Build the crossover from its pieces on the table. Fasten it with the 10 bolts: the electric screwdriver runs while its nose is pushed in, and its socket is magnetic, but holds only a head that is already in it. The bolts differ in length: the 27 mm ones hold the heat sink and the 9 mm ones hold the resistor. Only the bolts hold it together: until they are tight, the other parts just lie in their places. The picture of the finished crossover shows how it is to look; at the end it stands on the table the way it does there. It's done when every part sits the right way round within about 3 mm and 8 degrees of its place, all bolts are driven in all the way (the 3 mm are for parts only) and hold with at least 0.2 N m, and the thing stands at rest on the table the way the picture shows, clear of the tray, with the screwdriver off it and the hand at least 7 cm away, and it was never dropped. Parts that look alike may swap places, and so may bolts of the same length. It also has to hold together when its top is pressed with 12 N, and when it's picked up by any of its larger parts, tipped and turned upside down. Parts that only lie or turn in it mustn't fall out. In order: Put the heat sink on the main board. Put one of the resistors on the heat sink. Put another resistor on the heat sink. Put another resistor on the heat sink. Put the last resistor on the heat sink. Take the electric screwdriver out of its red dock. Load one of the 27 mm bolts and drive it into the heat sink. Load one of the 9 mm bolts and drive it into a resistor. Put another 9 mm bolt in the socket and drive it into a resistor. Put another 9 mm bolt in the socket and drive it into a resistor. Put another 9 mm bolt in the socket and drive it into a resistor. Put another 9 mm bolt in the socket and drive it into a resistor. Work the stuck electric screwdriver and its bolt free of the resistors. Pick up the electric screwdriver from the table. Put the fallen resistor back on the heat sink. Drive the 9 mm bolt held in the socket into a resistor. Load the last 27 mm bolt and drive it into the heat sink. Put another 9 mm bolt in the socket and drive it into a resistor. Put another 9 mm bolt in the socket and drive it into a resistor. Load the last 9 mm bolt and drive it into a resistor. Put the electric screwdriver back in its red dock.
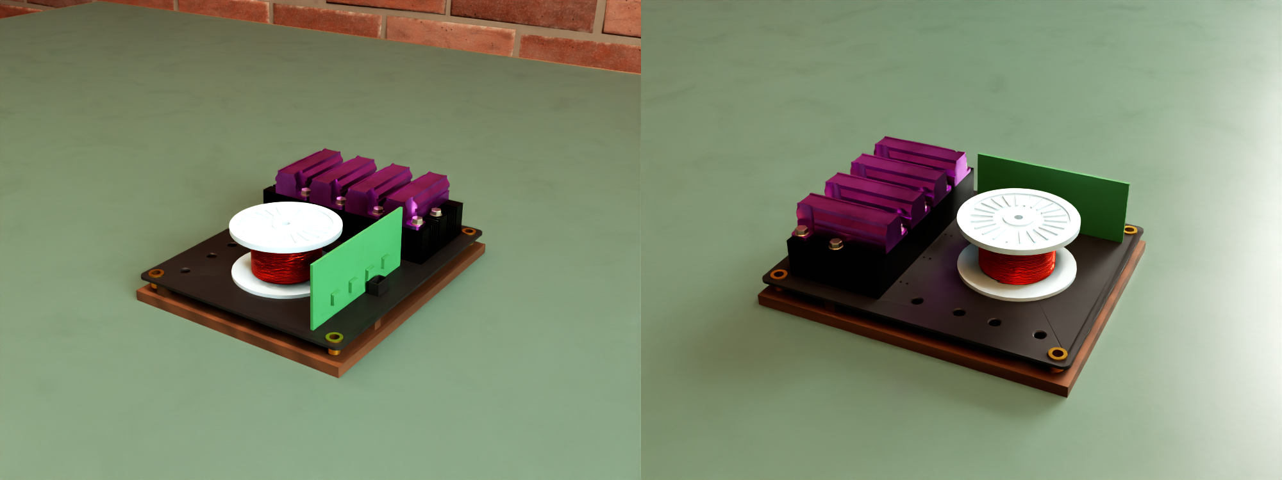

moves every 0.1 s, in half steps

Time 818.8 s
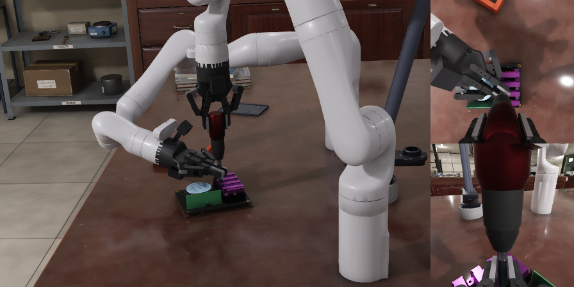C522 R491673642587524457456500410009e471619727 L491642643499600505597500523037e528523582

hold
hold
hold
hold
hold
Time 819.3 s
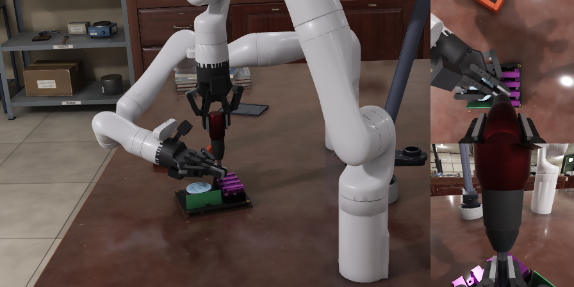C522 R491673642587524457456500410009e471619727 L491642643499600505597500523037e528523582

hold
hold
hold
hold
hold
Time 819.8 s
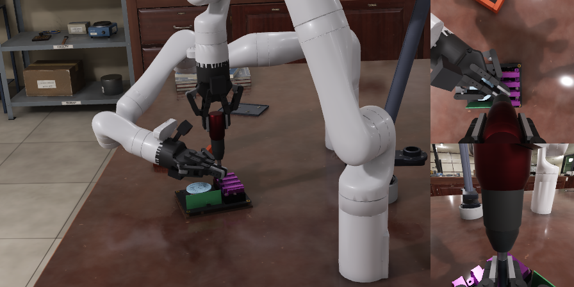C522 R491673642587524457456500410009e471619727 L491642643499600505597500523037e528523582

hold
hold
hold
hold
hold
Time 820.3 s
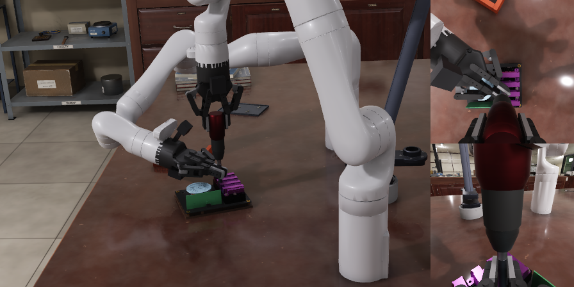C522 R491673642587524457456500410009e471619727 L491642643499600505597500523037e528523582

hold
hold
hold
hold
hold
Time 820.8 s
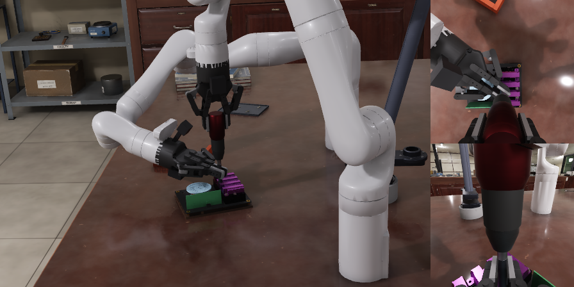C522 R491673642587524457456500410009e471619727 L491642643499600505597500523037e528523582

hold
hold
hold
hold
hold
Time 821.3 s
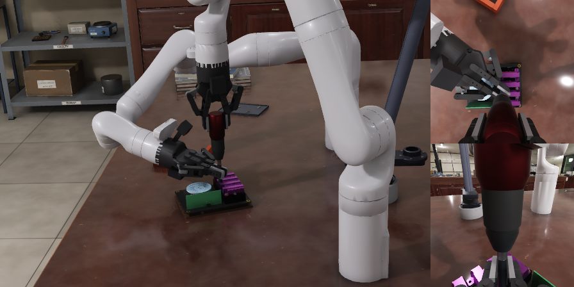C522 R491673642587524457456500410009e471619727 L491642643499600505597500523037e528523582

hold
hold
hold
hold
hold
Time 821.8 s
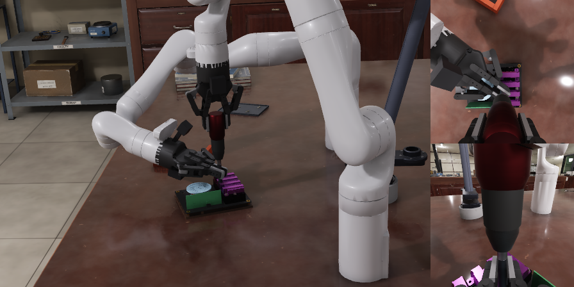C522 R491673642587524457456500410009e471619727 L491642643499600505597500523037e528523582

hold
hold
hold
hold
hold
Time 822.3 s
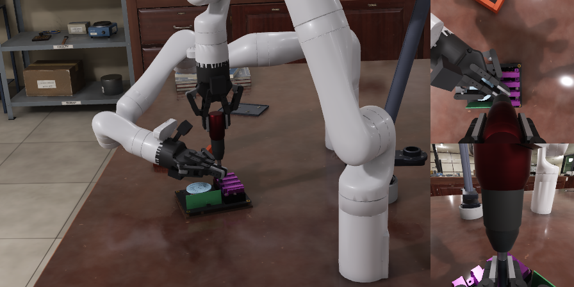C522 R491673642587524457456500410009e471619727 L491642643499600505597500523037e528523582

hold
hold
hold
hold
hold
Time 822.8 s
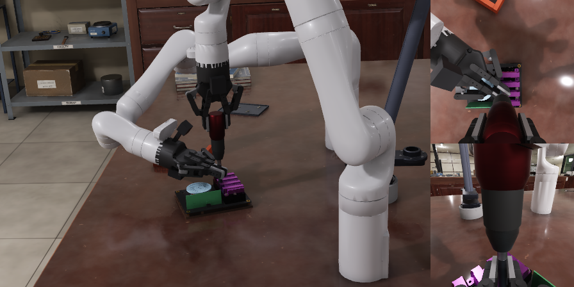C522 R491673642587524457456500410009e471619727 L491642643499600505597500523037e528523582

hold
hold
hold
hold
hold
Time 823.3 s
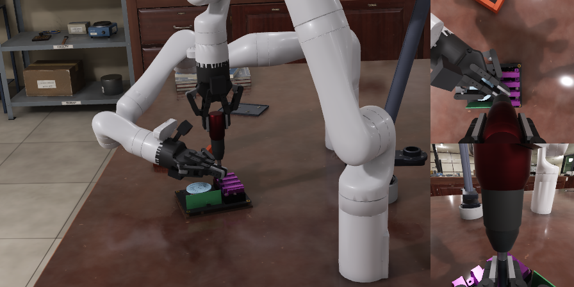C522 R491673642587524457456500410009e471619727 L491642643499600505597500523037e528523582

hold
hold
hold
hold
hold
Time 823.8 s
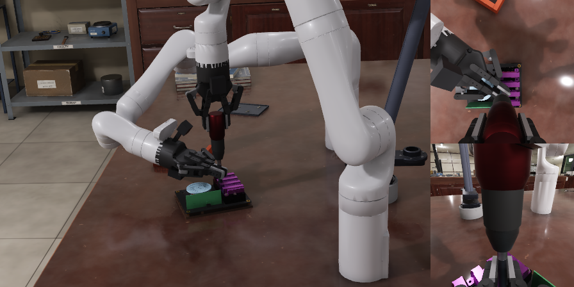C522 R491673642587524457456500410009e471619727 L491642643499600505597500523037e528523582

hold
hold
hold
hold
hold
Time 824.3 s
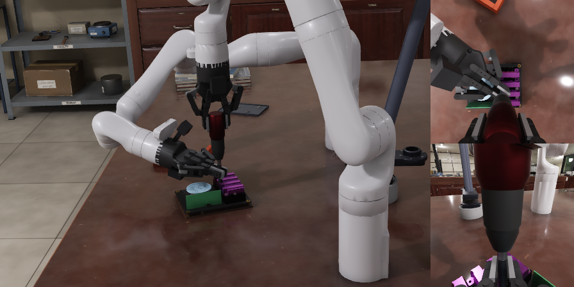C522 R491673642587524457456500410009e471619727 L491642643499600505597500523037e528523582

hold
hold
hold
hold
hold
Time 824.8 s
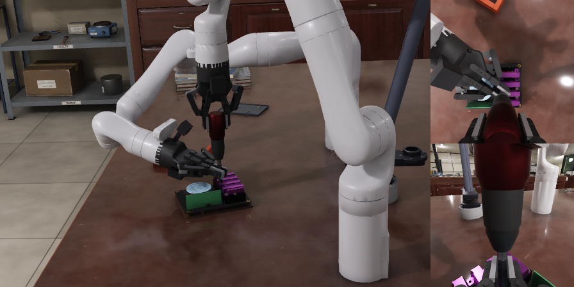C522 R491673642587524457456500410009e471619727 L491642643499600505597500523037e528523582

hold
hold
hold
hold
hold
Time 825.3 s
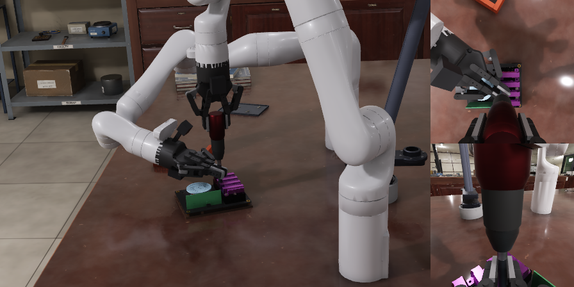C522 R491673642587524457456500410009e471619727 L491642643499600505597500523037e528523582

hold
hold
hold
hold
hold
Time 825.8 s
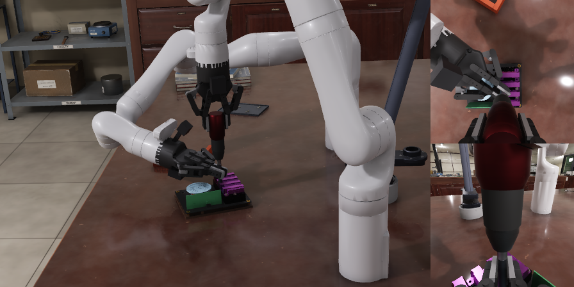C522 R491673642587524457456500410009e471619727 L491642643499600505597500523037e528523582

hold
hold
hold
hold
hold
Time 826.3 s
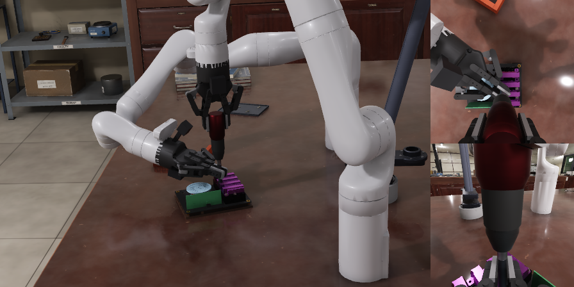C522 R491673642587524457456500410009e471619727 L491642643499600505597500523037e528523582

hold
hold
hold
hold
hold
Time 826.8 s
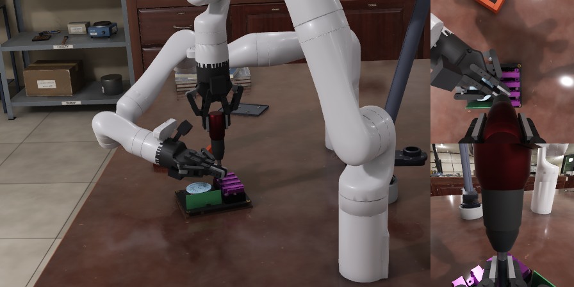C522 R491673642587524457456500410009e471619727 L491642643499600505597500523037e528523582

hold
hold
hold
hold
hold
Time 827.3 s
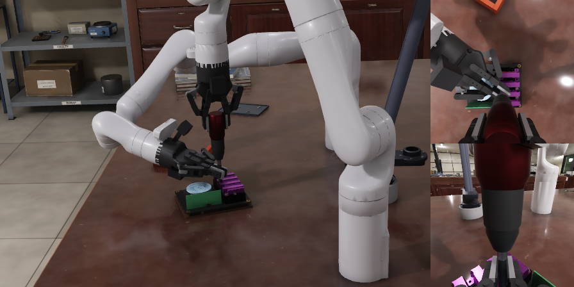C522 R491673642587524457456500410009e471619727 L491642643499600505597500523037e528523582

hold
hold
hold
hold
hold
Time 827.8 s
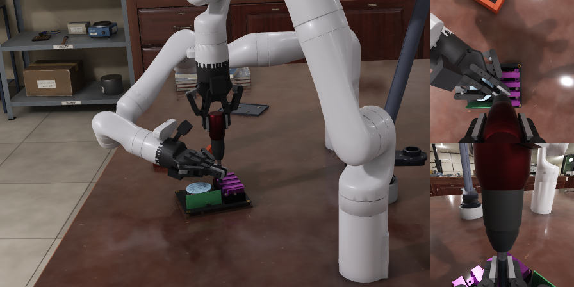C522 R491673642587524457456500410009e471619727 L491642643499600505597500523037e528523582

hold
hold
hold
hold
R502512502
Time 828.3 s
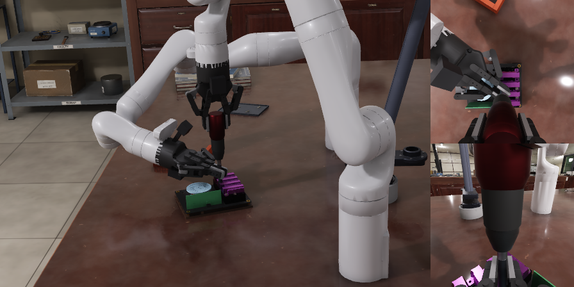C522 R491673642587524457456500410009e471619727 L491642643499600505597500523037e528523582

R502514502
R502518500
hold
hold
hold
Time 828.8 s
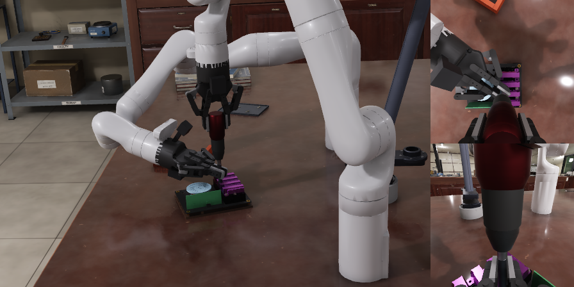C522 R491673642587524457456499410009e471620726 L491642643499600505597500523037e528523582

hold
hold
hold
hold
hold
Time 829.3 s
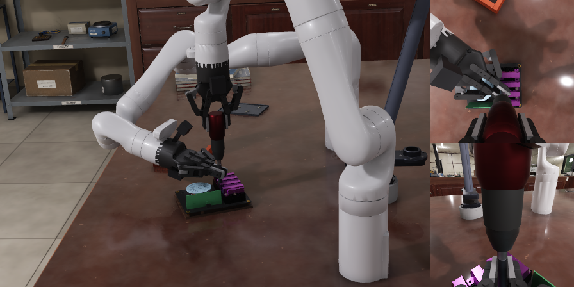C522 R491673642587524457456500410009e471620726 L491642643499600505597500523037e528523582

hold
hold
hold
hold
hold
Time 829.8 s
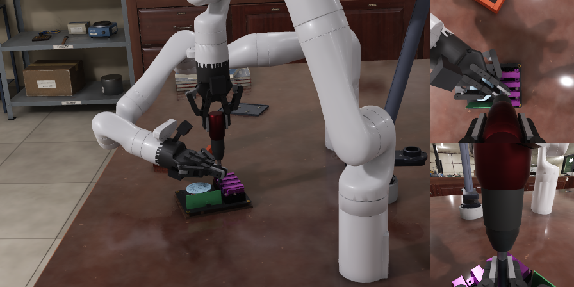C522 R491673642587523457456500410009e471620726 L491642643499600505597500523037e528523582

hold
R502520500
R502522502
R502526502
R502528500
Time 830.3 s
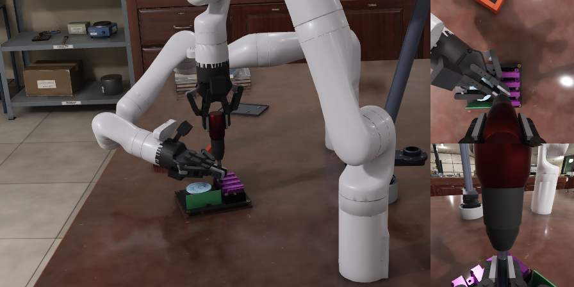C522 R491673642587523457456499410009e471620726 L491642643499600505597500523037e528523582

R502526500502500502500
hold
hold
hold
hold
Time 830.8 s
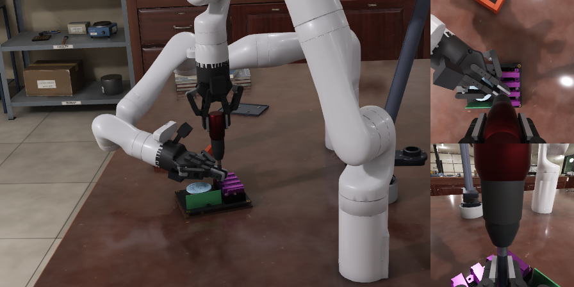C522 R492674642588523458456500410009e471621726 L491642643499600505597500523037e528523582

hold
hold
hold
hold
hold
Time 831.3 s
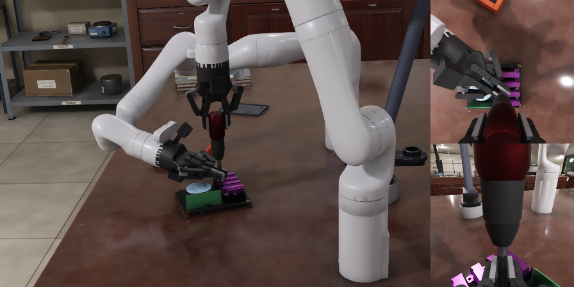C522 R492674642587523458456500410009e471621726 L491642643499600505597500523037e528523582

hold
R502516502
R502512502
R502508502
R502506502
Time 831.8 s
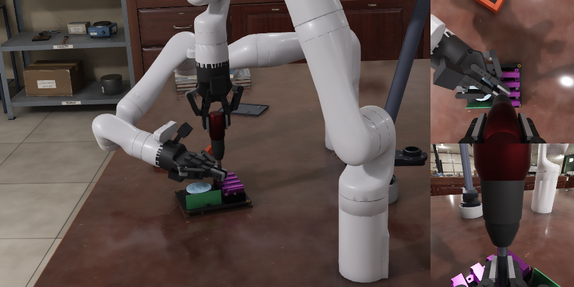C522 R492674642587524457456500410009e471621726 L491642643499600505597500523037e528523582

R502504500
hold
hold
hold
hold
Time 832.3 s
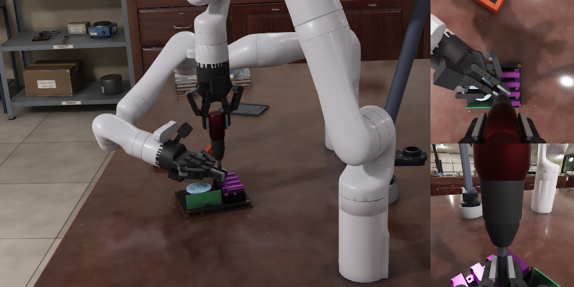C522 R492674642587524457456500410009e471620726 L491642642499600505597500523037e528523582

hold
hold
hold
hold
hold
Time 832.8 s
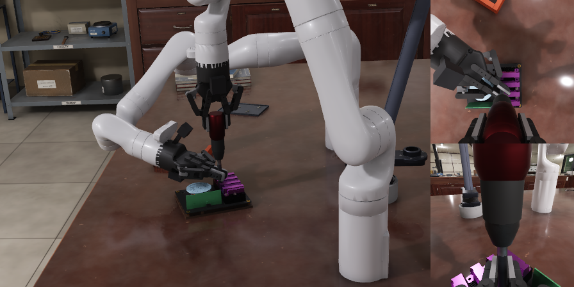C522 R492674642587524457456500410009e471620726 L491642642499600505597500523037e528523582

hold
hold
hold
hold
hold
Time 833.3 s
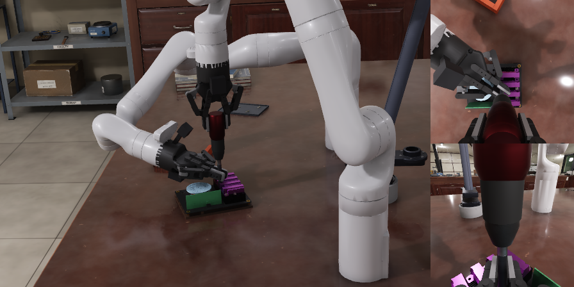C522 R492674642587524457456500410009e471620726 L491642642499600505597500523037e528523582

hold
hold
hold
hold
hold
